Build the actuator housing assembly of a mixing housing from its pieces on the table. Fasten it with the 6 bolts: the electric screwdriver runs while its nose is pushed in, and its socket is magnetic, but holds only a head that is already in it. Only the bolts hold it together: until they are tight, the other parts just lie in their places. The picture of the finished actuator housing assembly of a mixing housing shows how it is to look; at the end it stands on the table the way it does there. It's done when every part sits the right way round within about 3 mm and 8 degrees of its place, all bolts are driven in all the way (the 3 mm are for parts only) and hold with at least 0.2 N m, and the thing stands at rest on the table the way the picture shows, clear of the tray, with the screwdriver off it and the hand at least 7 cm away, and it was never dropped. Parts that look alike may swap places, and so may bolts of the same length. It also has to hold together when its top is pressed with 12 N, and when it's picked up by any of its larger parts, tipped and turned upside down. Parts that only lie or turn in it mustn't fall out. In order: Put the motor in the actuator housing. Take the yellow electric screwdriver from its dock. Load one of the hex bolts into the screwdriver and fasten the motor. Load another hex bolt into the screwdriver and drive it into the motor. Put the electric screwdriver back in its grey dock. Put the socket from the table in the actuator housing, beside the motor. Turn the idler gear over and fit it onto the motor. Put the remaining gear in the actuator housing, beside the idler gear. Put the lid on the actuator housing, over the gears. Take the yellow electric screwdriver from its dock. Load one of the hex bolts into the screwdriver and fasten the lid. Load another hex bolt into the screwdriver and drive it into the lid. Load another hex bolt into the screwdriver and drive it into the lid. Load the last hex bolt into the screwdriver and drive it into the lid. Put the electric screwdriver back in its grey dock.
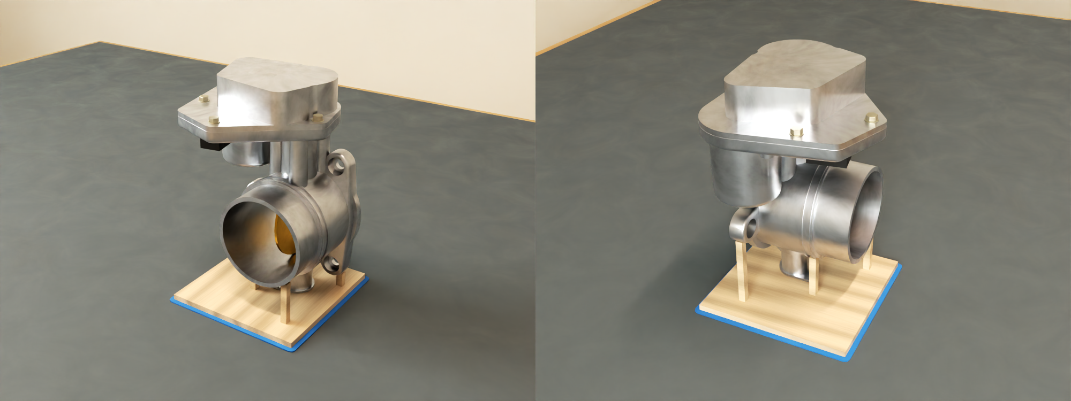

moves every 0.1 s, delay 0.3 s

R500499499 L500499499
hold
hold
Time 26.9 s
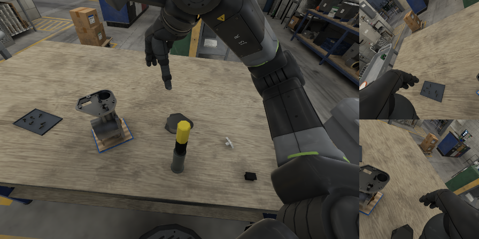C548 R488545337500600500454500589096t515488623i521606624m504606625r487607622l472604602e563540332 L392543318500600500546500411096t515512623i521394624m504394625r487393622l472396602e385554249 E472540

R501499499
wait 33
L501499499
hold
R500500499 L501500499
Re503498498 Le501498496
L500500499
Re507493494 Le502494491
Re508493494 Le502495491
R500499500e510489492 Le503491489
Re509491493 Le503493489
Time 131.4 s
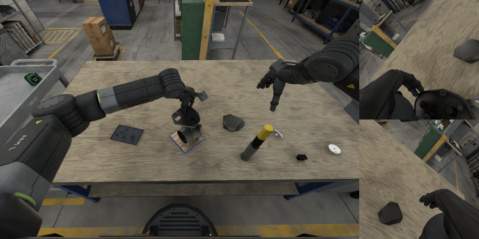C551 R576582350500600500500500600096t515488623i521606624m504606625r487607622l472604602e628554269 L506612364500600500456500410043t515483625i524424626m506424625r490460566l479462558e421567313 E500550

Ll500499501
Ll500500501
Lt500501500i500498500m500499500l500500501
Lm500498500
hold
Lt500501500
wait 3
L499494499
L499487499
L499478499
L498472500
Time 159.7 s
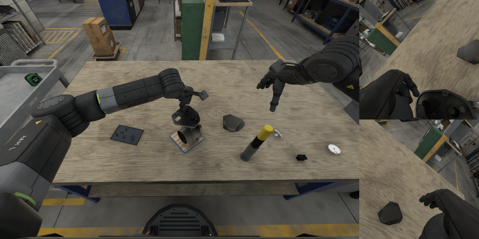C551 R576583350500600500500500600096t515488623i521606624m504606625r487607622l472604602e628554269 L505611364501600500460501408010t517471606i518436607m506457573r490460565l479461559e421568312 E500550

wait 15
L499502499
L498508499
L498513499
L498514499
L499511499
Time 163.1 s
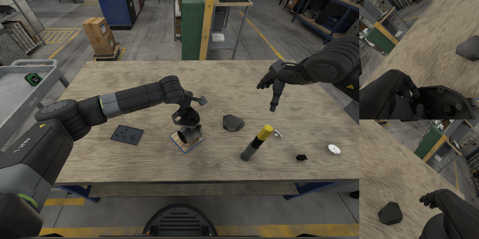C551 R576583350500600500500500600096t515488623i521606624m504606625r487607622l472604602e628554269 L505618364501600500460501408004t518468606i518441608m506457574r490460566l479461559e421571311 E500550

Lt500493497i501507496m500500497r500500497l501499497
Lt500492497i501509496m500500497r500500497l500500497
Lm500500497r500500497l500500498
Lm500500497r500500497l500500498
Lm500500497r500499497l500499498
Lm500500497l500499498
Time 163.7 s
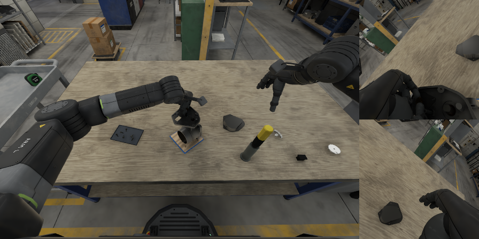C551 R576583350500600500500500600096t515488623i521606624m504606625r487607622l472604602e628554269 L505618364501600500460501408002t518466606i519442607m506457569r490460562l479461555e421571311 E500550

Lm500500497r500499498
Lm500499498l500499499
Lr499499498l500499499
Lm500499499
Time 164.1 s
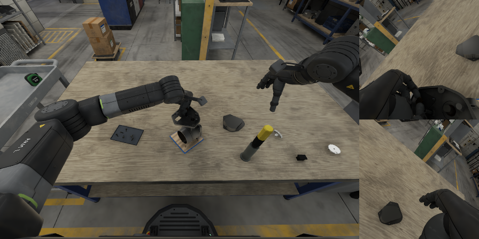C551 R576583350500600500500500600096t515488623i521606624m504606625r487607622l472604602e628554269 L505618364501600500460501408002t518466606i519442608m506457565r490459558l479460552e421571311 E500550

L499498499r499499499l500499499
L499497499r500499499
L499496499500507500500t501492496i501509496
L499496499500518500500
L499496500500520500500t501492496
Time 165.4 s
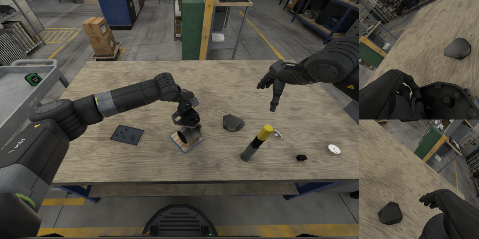C551 R576583350500600500500500600096t515488623i521606624m504606625r487607622l472604602e628554269 L505618364501600500442501419000t517464606i520446608m506455563r490457555l478458551e418570311 E500550

hold
hold
hold
hold
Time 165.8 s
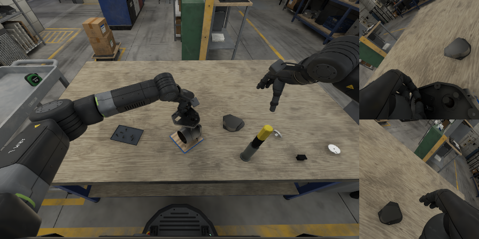C551 R576583350500600500500500600096t515488623i521606624m504606625r487607622l472604602e628554269 L505617364500600500442500419000t517463606i519446608m506455563r490457555l478458551e418570311 E500550

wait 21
Lt503492496
hold
Lt503491496
hold
Lt500492496
hold
hold
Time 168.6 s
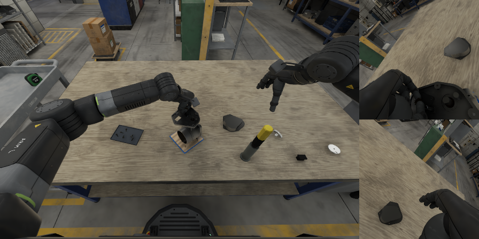C551 R576583350500600500500500600096t515488623i521606624m504606625r487607622l472604602e628554269 L505617364500600500441500419000t520463606i519446608m506455563r490457555l478458551e418570311 E500550

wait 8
Li502508495
hold
hold
hold
L499498499
L498497499500499500500
L498497499500496499500
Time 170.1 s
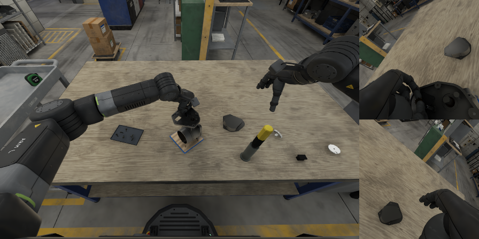C551 R576583350500600500500500600096t515488623i521606624m504606625r487607622l472604602e628554269 L505617364500600500442500419000t519463606i520446608m506455563r490457555l478458551e418570311 E500550

L498497499500495499500
hold
L499498499
L499499499
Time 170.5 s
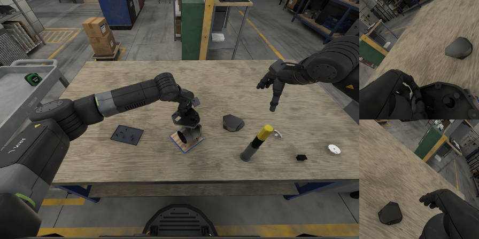C551 R576583350500600500500500600096t515488623i521606624m504606625r487607622l472604602e628554269 L505617364501600500445500417000t519463606i520446608m506455563r490457555l478458551e418570311 E500550

L499500499
hold
hold
hold
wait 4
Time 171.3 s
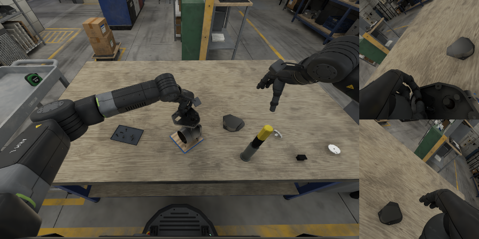C551 R576583350500600500500500600096t515488623i521606624m504606625r487607622l472604602e628554269 L505618364501600500446500416000t520463606i520446608m506455563r490457555l478458551e419570311 E500550

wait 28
Lt501492496
hold
hold
hold
hold
hold
hold
hold
hold
hold
hold
hold
hold
L498497499
L498497499500496500500t499493497
L497497500500491500500e503497502
L497497501501491500500
Lt499493497i500508496
L496498501
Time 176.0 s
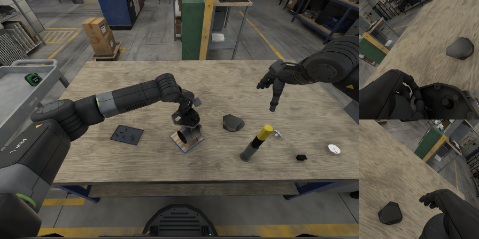C551 R576583350500600500500500600096t515488623i521606624m504606625r487607622l472604602e627554269 L505618364501600499447500416000t520461606i520447607m506455563r490457555l478458551e419571311 E500550

L496499502500499500500t499493496
L495500502i502508495
hold
hold
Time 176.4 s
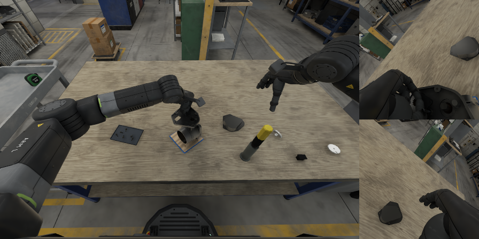C551 R575583350500600500500500600096t515488623i521606624m504606625r487607622l472604602e627554269 L505617364500600500453500412000t520460605i519448607m506455563r490457555l478458551e419570312 E500550

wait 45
L495498501
L495496501500498500500
L495496502500494500500
L495497502500491500500
L495497502501492500500t499493496
hold
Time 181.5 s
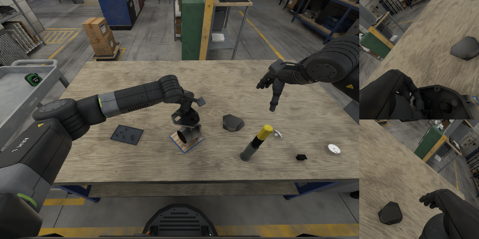C551 R575583350500600500500500600096t515488623i521606624m504606625r487607622l472604602e627554269 L505617364500600500454500411000t520460605i519449607m506455563r490457555l478458551e420570312 E500550

L495498502
L495500502
hold
hold
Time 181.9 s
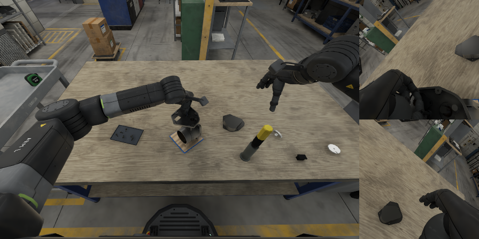C551 R575583350500600500500500600096t515488623i521606624m504606625r487607622l472604602e627554269 L505617364500600500461500408000t519460605i519449607m506455563r490457555l478458551e421571312 E500550

hold
hold
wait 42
L496499501
L496498501
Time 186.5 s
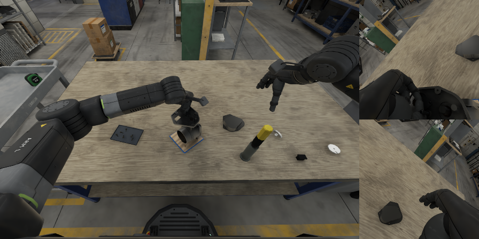C551 R575583350500600500500500600096t515488623i521606624m504606625r487607622l472604602e627554269 L505618364500600500461500408000t518460606i520450607m506455563r490457555l478458551e421571312 E500550

L496496500
L496496500500494499500t501492496
L496496500500490499500
L497497500500491499500i501508496
L497497500501495500500
L497498500t502492495i501508495
L498500500t502491495
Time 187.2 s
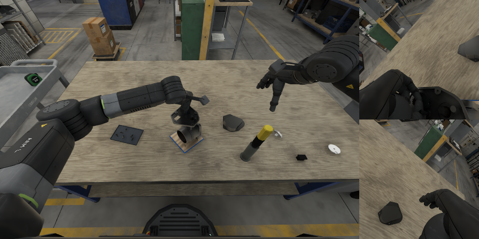C551 R576583350500600500500500600096t515488623i521606624m504606625r487607622l472604602e627554269 L505617364501600500466500406000t517460606i520450607m506455563r490457555l478458551e422571312 E500550

L498500501500499500500
hold
hold
hold
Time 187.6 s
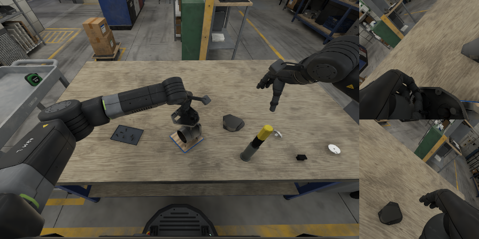C551 R576583350500600500500500600096t515488623i521606624m504606625r487607622l472604602e627554269 L505617364501600500470501405000t516459606i520451607m506455563r490457555l478458551e422571312 E500550

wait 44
Lt502495497i500503497m500500502r500500502l500501502
Lt502504499i499493499m500500506r500502506l501502505
Lt502511501i498485501m500500507r500501507l500502505
Lt502512502i498484501m500501505r500501506l500501505
Lt502512503i498486502m500500502r500501505l500501505
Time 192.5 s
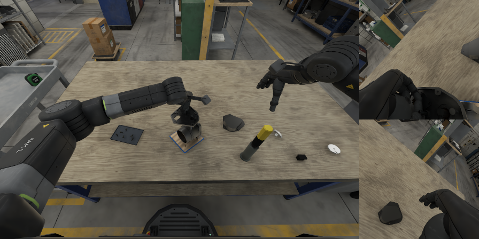C551 R576583350500600500500500600096t515488623i521606624m504606625r487607622l472604602e627554269 L505617364501600500470500405000t516459606i519450607m506456564r490457557l479459552e422571312 E500550

Lt500505500i499495500m500501505
Lt500501499m500500504
hold
Lt500496499i500503499l500500499
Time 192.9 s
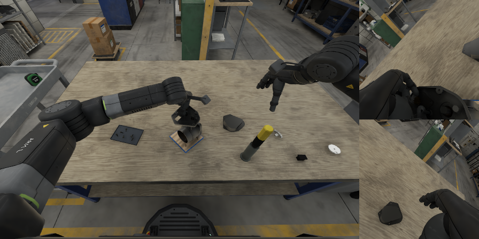C551 R576583350500600500500500600096t515488623i521606624m504606625r487607622l472604602e628554269 L504618364500600500471500404012t517472607i517433608m506456570r490460565l479461559e423571312 E500550

Lt501493498i501507498m500500497r500500497l500500497
L499494499t501491497i501508497l501500497
L499487499t500503501i500499501m500500501r500500501l500500501
L499478499i499496502r500500502l500500502
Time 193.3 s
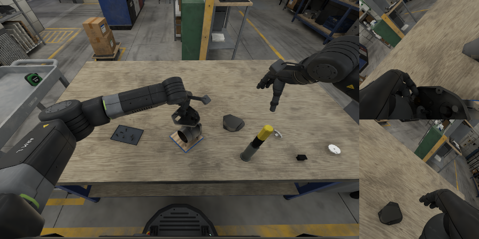C551 R576583350500600500500500600096t515488623i521606624m504606625r487607622l472604602e628554269 L504618364500600500471500404008t517469606i518436607m506456573r490460565l479461559e423571312 E500550

L499472499t500508503r500500502e500484505
L500472499r500500501
L499478499t500501500
L500486499t500499499
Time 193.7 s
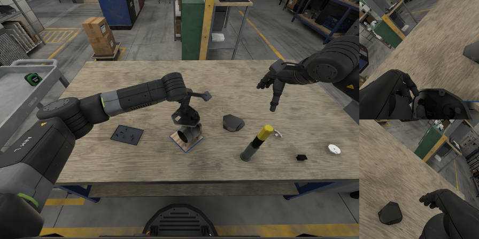C551 R576583350500600500500500600096t515488623i521606624m504606625r487607622l472604602e628554269 L505612364501600500471500404010t517471606i517435608m506456574r490460565l479461559e422570312 E500550

Lt500498499
L499498499
hold
hold
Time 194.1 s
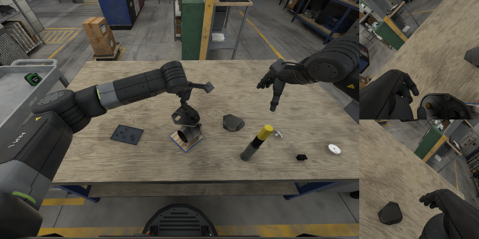C551 R576582350500600500500500600096t515488623i521606624m504606625r487607622l472604602e628554269 L505605364501600500471500404012t517472606i517434608m506456574r490460566l479461559e422565314 E500550

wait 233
L499500499500502500500
L499502499500506500500
L498505500500512500500
L497508501500518500500
L496510502500522500500
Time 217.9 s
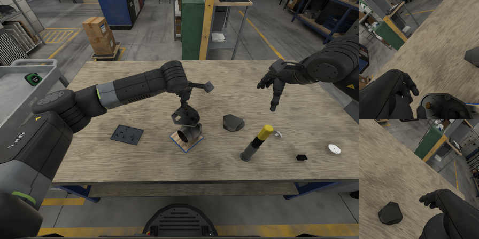C551 R576582350500600500500500600096t515488623i521606624m504606625r487607622l472604602e628554269 L505605364500600500469500405011t517472606i517434608m506456574r490460566l479461559e422565314 E500550

L496511502500523499500
L497510501500521499500
L498508500500517499500
L499505500500512500500
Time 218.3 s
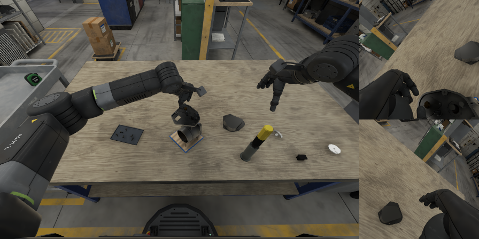C551 R576582350500600500500500600096t515488623i521606624m504606625r487607622l472604602e628554269 L504608365500600500450500413011t517472606i517434608m506456574r490460566l479461559e419566312 E500550

hold
hold
hold
hold
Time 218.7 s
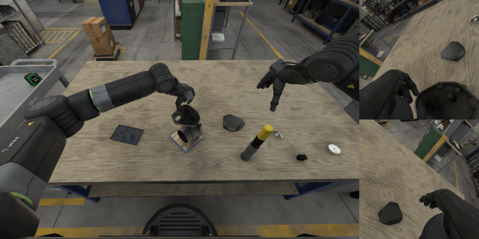C551 R576582350500600500500500600096t515488623i521606624m504606625r487607622l472604602e628554269 L504612365500600500431500427011t517472606i517434608m506456574r490460566l479461559e417567311 E500550

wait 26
L499501499
L499506499
L498509499
L498510499e499502499
L498508499
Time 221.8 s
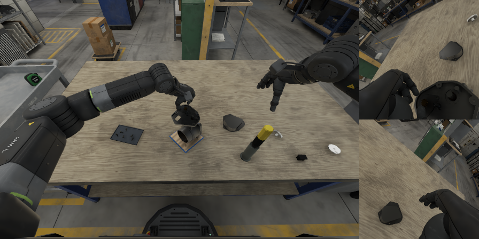C551 R576582350500600500500500600096t515488623i521606624m504606625r487607622l472604602e628554269 L504612365500600500430500428011t517472606i517434608m506456574r490460566l479461559e417568311 E500550

L499506499
L500503499
hold
hold
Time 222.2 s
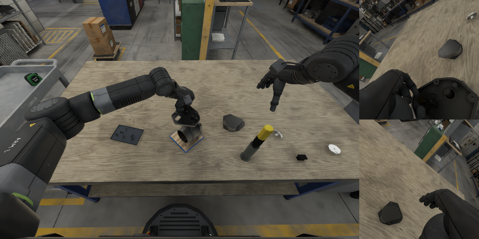C551 R576582350500600500500500600096t515488623i521606624m504606625r487607622l472604602e628554269 L503616365500600500430500428011t517472606i517434608m506456574r490460566l479461559e417569311 E500550

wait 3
Lt500496500i501505500
hold
Li501506500
Lt500498500i500505500
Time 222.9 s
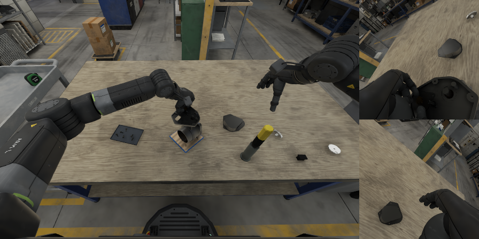C551 R576582350500600500500500600096t515488623i521606624m504606625r487607622l472604602e628554269 L504617365500600500430500428010t518471606i518435608m506456574r490460566l479461559e417569311 E500550

Lt500498500i500501499
Lt500498500
L498499499t500500499i500504498
Lt500497497i501507497m500500498r500500498l500499498
Lt501494496i502510496m500500497r500500497l500500497
L499499499m500500497r500500497
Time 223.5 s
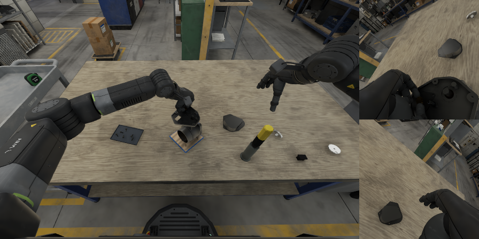C551 R576582350500600500500500600096t515488623i521606624m504606625r487607622l472604602e628554269 L504617365500600500430500428004t517467607i518439608m506456574r490460566l479461559e417569311 E500550

Lt501493498i502509496m500500497r500500497l501500498
Lm500500497r500500497l501499498
Lm500500497r500500497l500499498
Lm500500497r500500497l500500498
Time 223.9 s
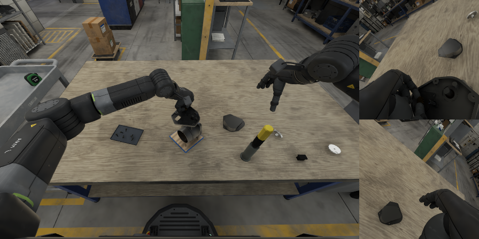C551 R576582349500600500500500600096t515488623i521606624m504606625r487607622l472604602e628554268 L503617365500600500430500428002t518466605i519442608m506456571r490460563l479461556e417569311 E500550

Lm500500497r500499497l500500498
Lm500500497r500499497l500499498
Lm500500497
Lm500499498r500499498l500499499
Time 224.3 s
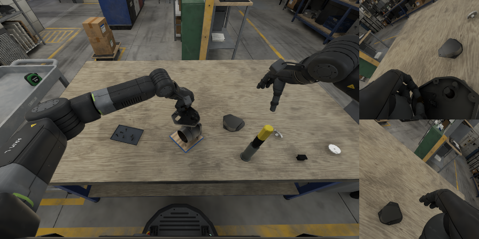C551 R576582349500600500500500600096t515488623i521606624m504606625r487607622l472604602e628554268 L503617366500600500430500428002t518466606i519442608m506456566r490460559l479460553e417569311 E500550

Ll500499499
Lm500499499r500499499
Lr500498499
hold
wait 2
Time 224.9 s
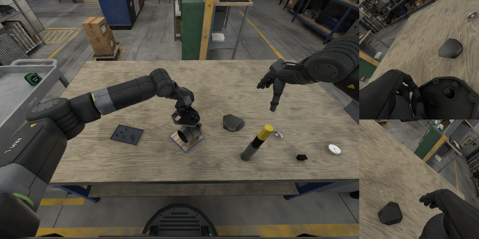C551 R576582349500600500500500600096t515488623i521606624m504606625r487607622l472604602e628554268 L503617366500600500430500428002t518466606i519442608m506455563r490457556l479458551e417569311 E500550

hold
hold
hold
hold
hold
hold
hold
hold
Lt502494497
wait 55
Lt502493497
hold
hold
hold
hold
hold
hold
hold
hold
hold
hold
hold
hold
hold
hold
hold
hold
hold
hold
hold
hold
hold
hold
hold
hold
hold
hold
hold
hold
hold
hold
hold
hold
L499499498501499500500
L499499498501496500500
L499499498500494500500
L500499498500493499500
L500499498500493499500
L500499499500493500500
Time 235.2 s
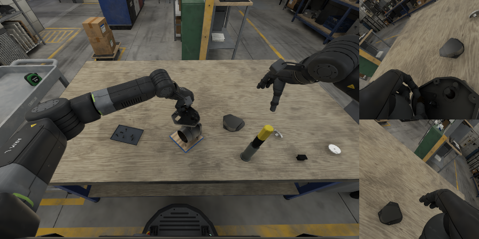C551 R576582349500600500500500600096t515488623i521606624m504606625r487607622l472604602e628554268 L503617366500600500433500425002t518466606i519442608m506455563r490457556l479458551e417569311 E500550

L500499499500495500500
Lt503493497
Lt503492496i501510495
hold
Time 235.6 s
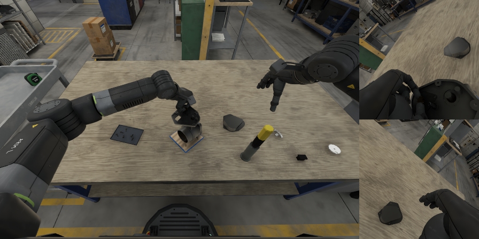C551 R576582349500600500500500600096t515488623i521606624m504606625r487607622l472604602e628554269 L504617366501600500440500420002t518466606i519442608m506455563r490456556l479458551e418570311 E500550

hold
Li501509495
hold
Lt502491496
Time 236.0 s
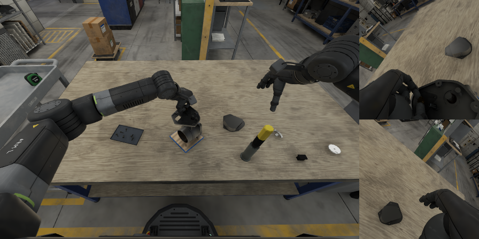C551 R576582350500600500500500600096t515488623i521606624m504606625r487607622l472604602e628554269 L504617366501600500440500420002t518466606i519442608m506455563r490456555l479458551e418570311 E500550

hold
hold
hold
hold
hold
hold
Li502509495
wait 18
Lt501491496
hold
hold
hold
Li501510495
hold
L499500499
hold
hold
